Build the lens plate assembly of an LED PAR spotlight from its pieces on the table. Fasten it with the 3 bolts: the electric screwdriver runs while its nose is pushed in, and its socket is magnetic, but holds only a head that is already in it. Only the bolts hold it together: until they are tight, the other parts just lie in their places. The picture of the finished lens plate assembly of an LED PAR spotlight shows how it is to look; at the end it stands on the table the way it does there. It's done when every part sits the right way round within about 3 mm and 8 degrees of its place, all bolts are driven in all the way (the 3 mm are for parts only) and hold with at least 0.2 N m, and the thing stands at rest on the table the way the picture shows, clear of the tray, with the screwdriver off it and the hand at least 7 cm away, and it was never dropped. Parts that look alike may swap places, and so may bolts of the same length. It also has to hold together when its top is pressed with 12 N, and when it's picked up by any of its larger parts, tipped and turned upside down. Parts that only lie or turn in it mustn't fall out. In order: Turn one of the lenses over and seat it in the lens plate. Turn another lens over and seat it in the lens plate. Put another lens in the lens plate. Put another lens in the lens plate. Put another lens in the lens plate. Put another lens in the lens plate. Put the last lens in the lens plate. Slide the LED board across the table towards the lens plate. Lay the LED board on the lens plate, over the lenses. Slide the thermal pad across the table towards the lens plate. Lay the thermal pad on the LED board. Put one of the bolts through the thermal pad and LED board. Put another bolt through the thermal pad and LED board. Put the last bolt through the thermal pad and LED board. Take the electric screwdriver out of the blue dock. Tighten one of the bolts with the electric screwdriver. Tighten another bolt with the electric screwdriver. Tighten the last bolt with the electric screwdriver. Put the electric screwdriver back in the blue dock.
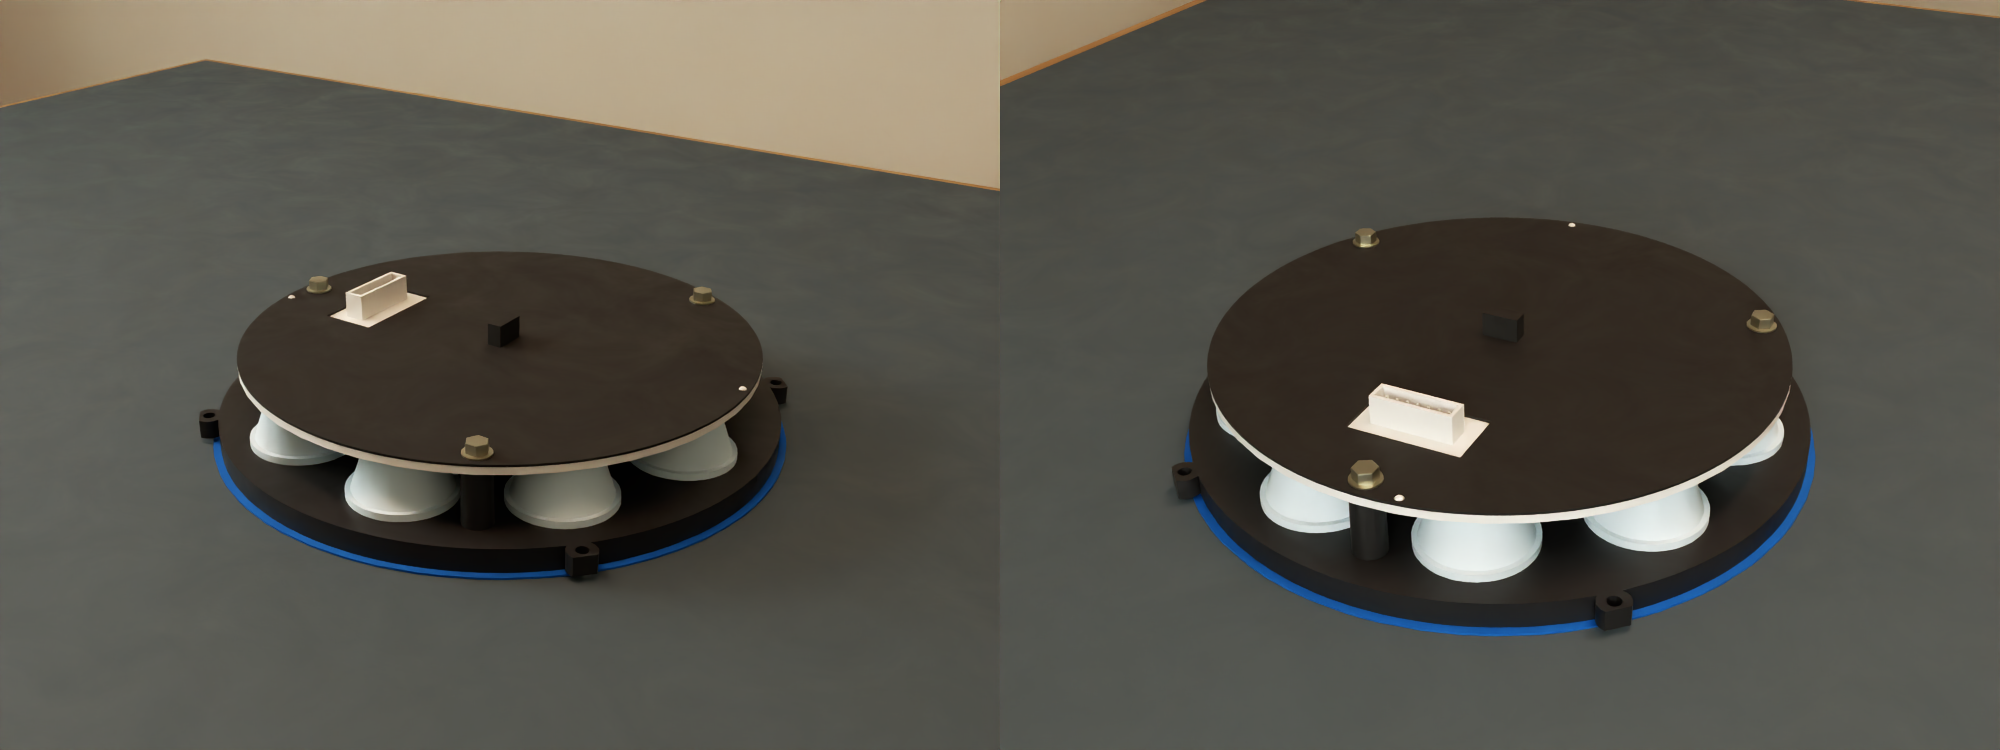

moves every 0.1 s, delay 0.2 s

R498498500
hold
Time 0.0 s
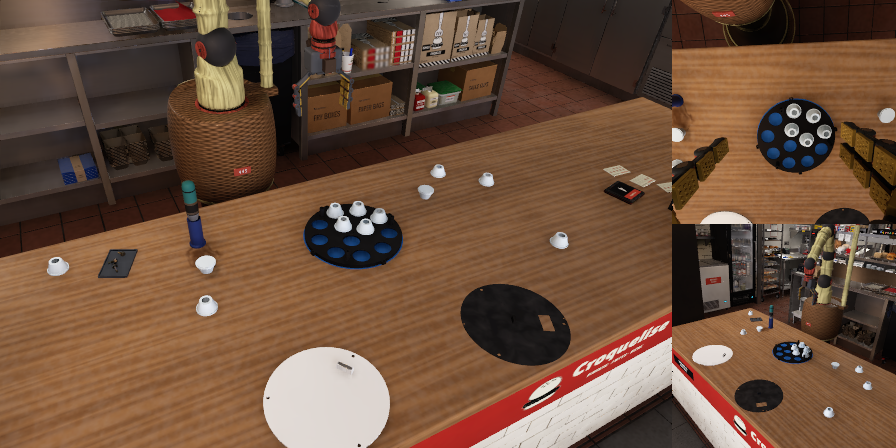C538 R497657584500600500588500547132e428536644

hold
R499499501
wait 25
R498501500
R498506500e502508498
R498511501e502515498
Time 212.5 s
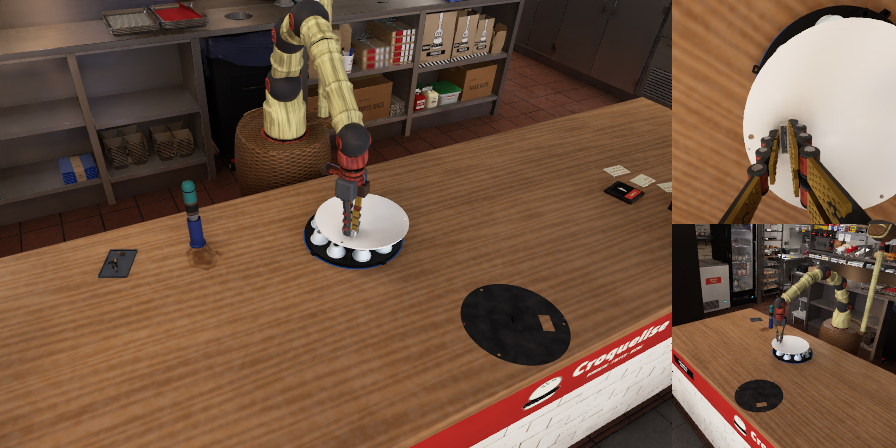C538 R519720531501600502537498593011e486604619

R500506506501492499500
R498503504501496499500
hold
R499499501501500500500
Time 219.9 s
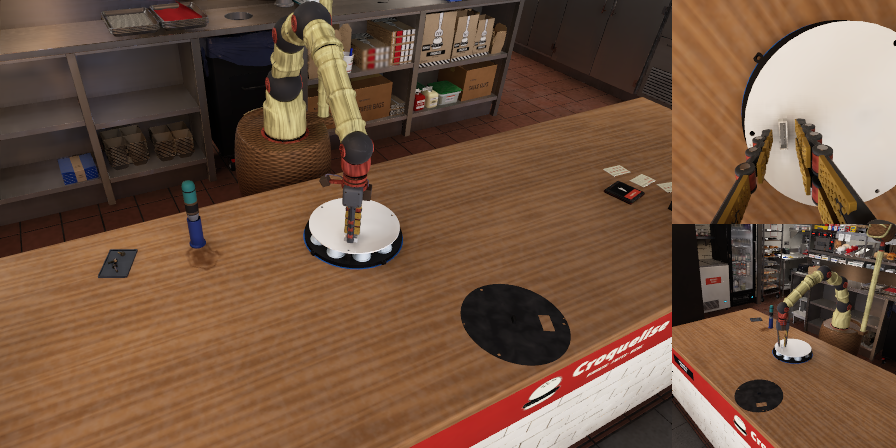C538 R520723535501600503515497599030e487605620

R501457501
R501456501
R500460501
R498469501
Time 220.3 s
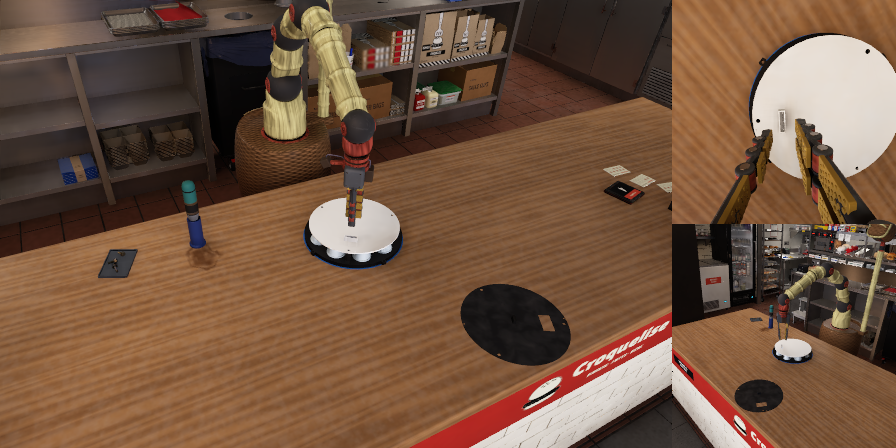C538 R521707535501600503515497599030e485598625

R498477500
R498485500
hold
hold
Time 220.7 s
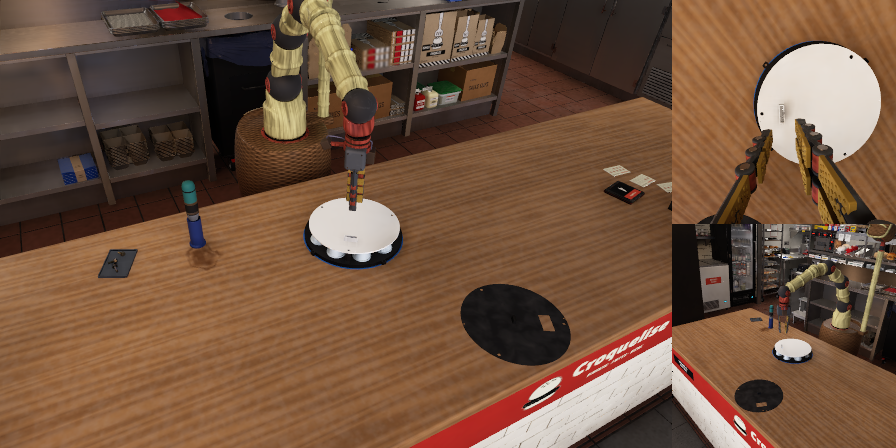C538 R521698535501600503515497599030e484596627

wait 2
R499498501
hold
R499499501
R499505501e502511496
R499513500e502520496
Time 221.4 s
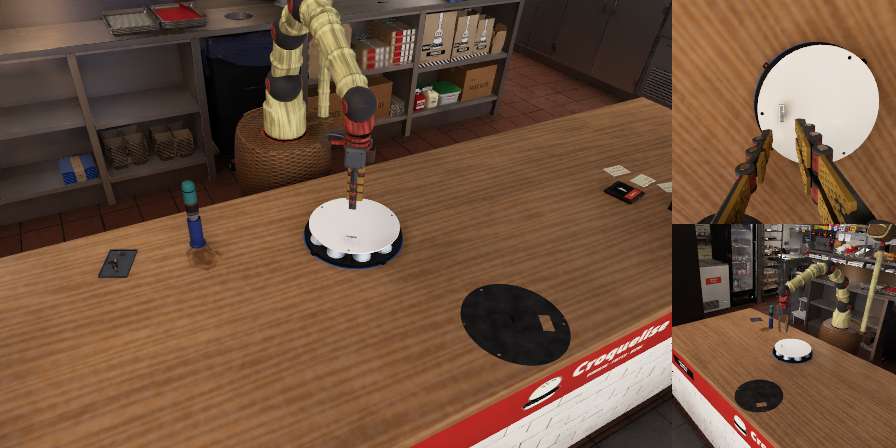C538 R521697535501600503515497599030e484596627

R499522501e502528495
R499525500e502531496
R499528501e502533496
R499527501e502533496
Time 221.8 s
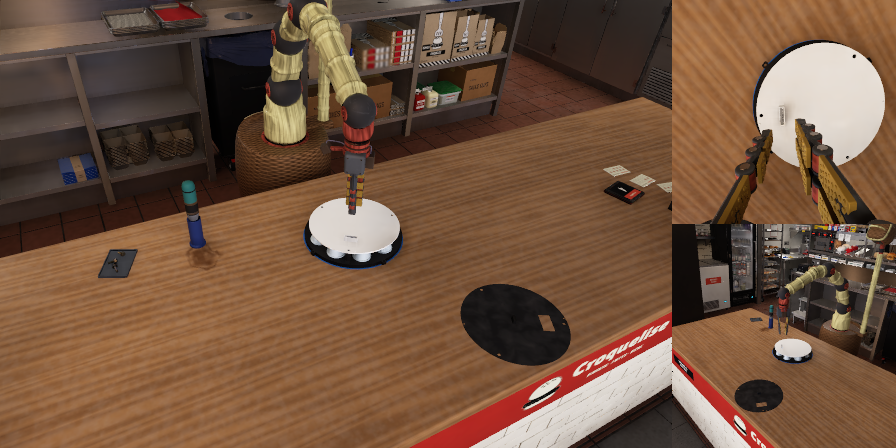C538 R521705535501600503515496599030e484605627

R499524501e502530496
R500518501e502524496
R499511501
hold
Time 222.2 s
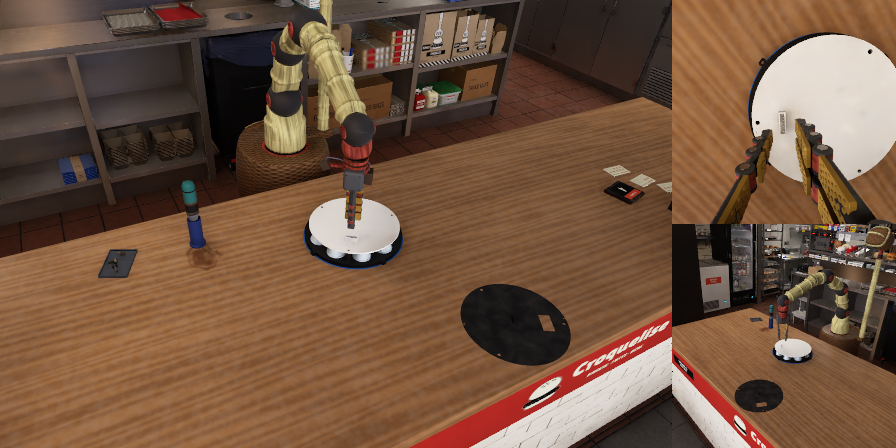C538 R521716535501600503515497599030e484616627

hold
hold
hold
hold
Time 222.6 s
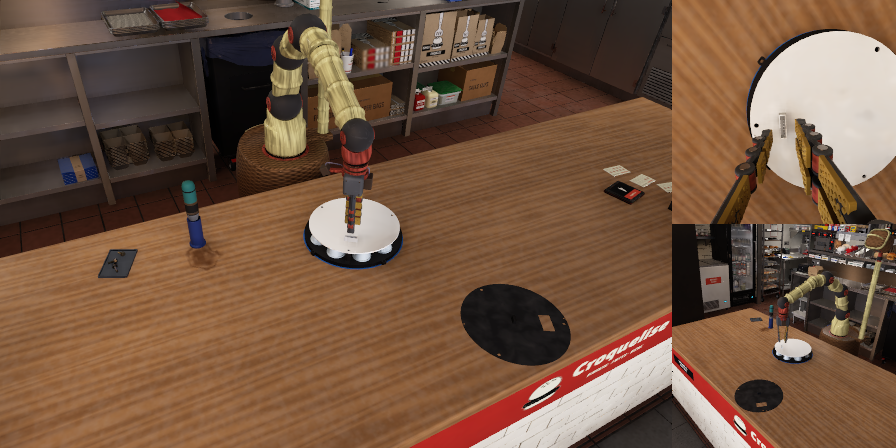C538 R520718535501600503515497599030e484616627

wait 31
R500498501500500500470
R500495500
R500492500
R499488500
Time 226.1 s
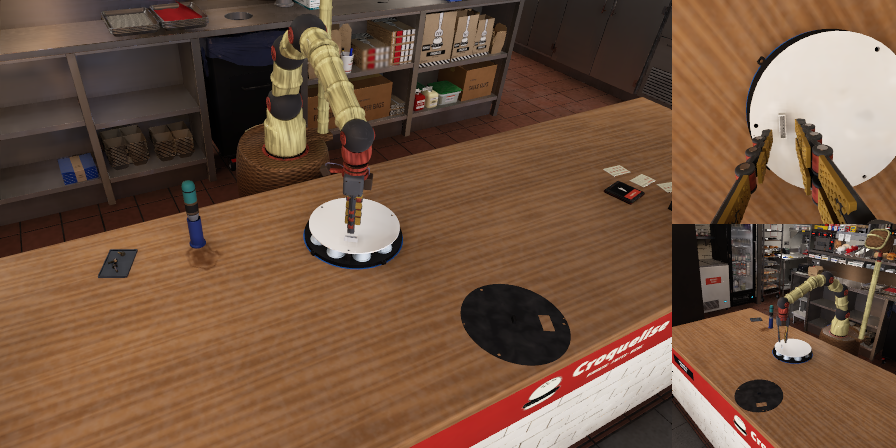C538 R521718535501600503515497599030e484616627

R499485501
R499486501
R499490501
hold
